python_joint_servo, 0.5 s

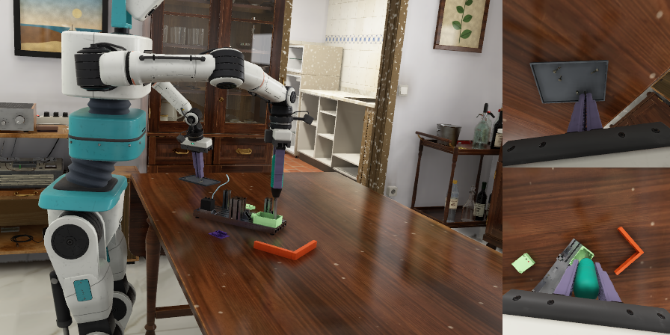R joints 95 5 -110 65 -77 75 -123, 538 -20 919, 1 -1 -100, 0 -100 1, 37. L joints 54 95 -97 95 -110 41 -109, 302 627 778, 14 22 -97, -84 54 0, 3. Torso joints 405. Base. Camera 319 -1540 1292, 9 97 -21, 99 -8 7
right.servo_j([1.667, 0.087, -1.926, 1.127, -1.346, 1.304, -2.151])
right.gripper.move(0.037)
left.servo_j([0.950, 1.651, -1.693, 1.651, -1.922, 0.715, -1.895])
left.gripper.move(0.003)
torso.move(0.405)
base.move(0.000, 0.000, 0.000)

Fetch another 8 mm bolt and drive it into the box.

right.servo_j([1.660, 0.090, -1.926, 1.130, -1.347, 1.291, -2.152])
right.gripper.move(0.000)
left.servo_j([0.948, 1.647, -1.695, 1.647, -1.924, 0.711, -1.893])
left.gripper.move(0.000)
